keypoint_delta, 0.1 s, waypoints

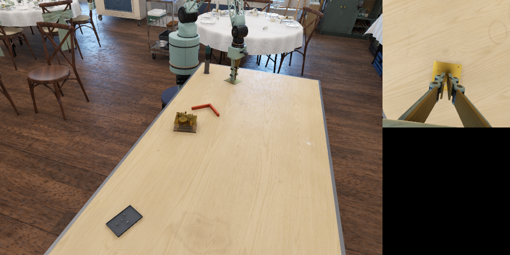R 342 835 1786, 0 100 0, -71 0 -70, 7. Base. Camera 867, 1 59 80, 100 -2 0

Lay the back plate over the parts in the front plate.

R500476500495500495505500505 B500500500
